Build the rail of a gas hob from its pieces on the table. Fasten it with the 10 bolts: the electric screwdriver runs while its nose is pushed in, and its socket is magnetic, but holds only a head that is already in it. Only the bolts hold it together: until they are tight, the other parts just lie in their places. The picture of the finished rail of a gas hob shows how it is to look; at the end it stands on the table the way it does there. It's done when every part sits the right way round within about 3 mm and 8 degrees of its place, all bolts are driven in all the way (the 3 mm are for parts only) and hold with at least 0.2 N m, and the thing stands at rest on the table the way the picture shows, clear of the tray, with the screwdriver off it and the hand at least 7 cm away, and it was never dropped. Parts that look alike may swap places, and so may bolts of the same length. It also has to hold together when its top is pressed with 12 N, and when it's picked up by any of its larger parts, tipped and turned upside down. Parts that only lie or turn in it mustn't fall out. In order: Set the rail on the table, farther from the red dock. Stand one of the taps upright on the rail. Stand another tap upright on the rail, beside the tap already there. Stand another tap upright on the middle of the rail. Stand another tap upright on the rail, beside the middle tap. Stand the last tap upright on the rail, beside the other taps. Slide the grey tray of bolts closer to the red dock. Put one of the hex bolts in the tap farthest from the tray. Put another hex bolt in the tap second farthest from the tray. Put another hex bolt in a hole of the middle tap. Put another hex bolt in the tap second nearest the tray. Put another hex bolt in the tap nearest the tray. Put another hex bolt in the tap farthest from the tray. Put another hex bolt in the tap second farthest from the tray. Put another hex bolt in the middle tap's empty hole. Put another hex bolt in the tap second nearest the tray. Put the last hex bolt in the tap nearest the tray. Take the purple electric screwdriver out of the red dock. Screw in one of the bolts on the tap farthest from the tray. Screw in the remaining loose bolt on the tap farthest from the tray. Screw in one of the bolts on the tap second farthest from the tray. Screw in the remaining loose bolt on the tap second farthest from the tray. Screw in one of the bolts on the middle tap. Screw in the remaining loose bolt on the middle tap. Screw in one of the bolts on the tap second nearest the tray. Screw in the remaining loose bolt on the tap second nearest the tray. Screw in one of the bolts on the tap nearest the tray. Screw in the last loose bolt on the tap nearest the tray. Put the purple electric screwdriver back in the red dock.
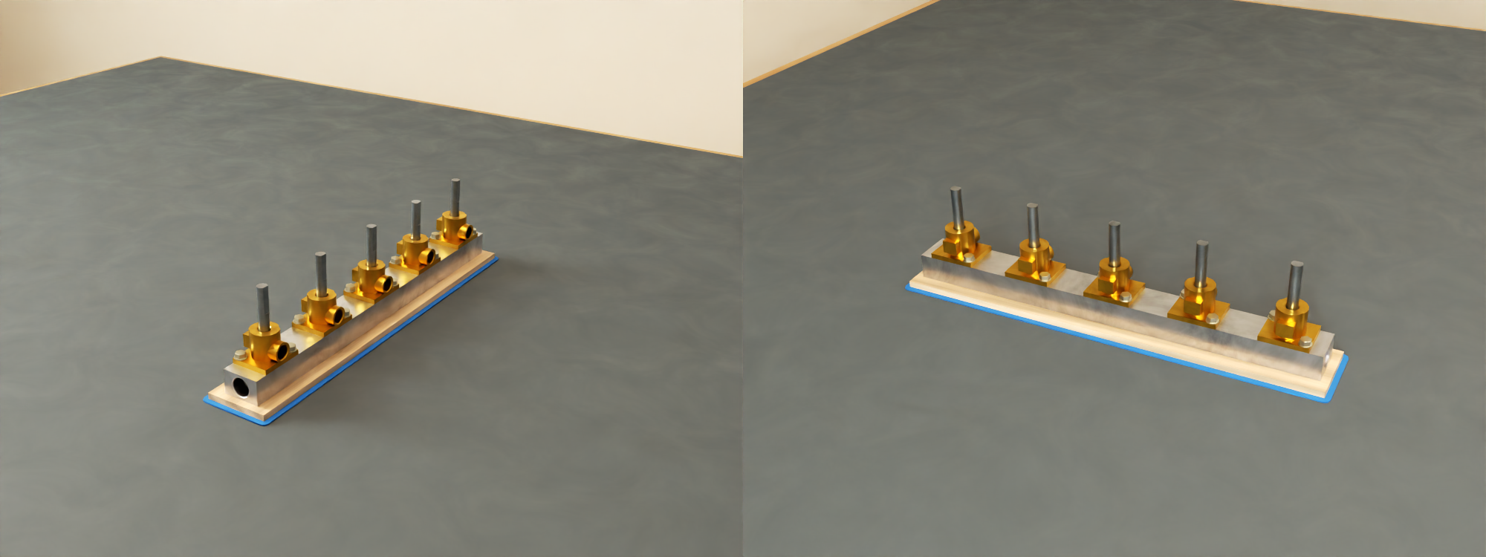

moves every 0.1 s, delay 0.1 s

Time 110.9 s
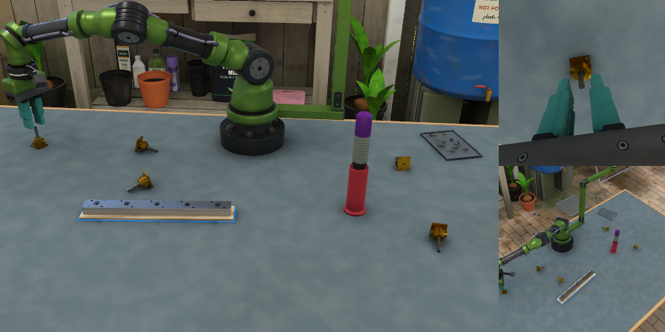C530 R359655570500600500443500418022e433583549

R500510501
R499505500
R500502500
hold
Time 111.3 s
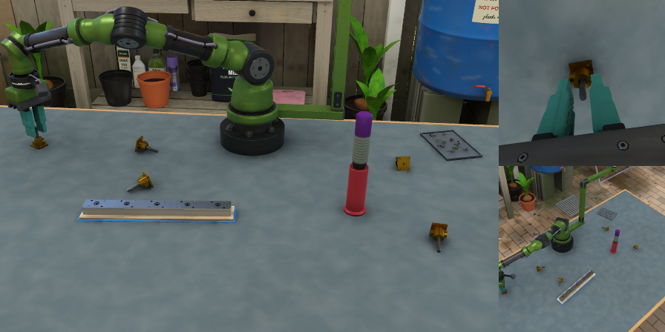C530 R359660570500600500443500418022e432585548

hold
R500499499500500500478
hold
R499500500
hold
